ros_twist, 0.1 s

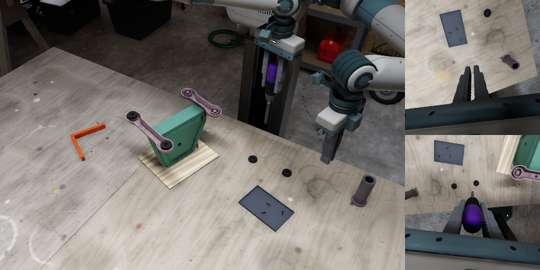R 408 198 326, 1 1 -100, -24 -97 -1, 33. L 546 423 277, 0 4 -100, -96 28 1, 7. Base. Camera 1258 484 976, -61 -37 -70, -53 85 0

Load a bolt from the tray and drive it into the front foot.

right_twist: {linear: {x: -0.033, y: -0.096, z: 0.110}, angular: {x: 0.00, y: 0.00, z: 0.00}}
right_gripper: {position: 0.023}
left_twist: {linear: {x: 0.044, y: -0.121, z: -0.152}, angular: {x: 0.16, y: -0.02, z: 0.00}}
left_gripper: {position: 0.009}
cmd_vel: {linear: {x: 0.000, y: 0.000}, angular: {z: 0.00}}
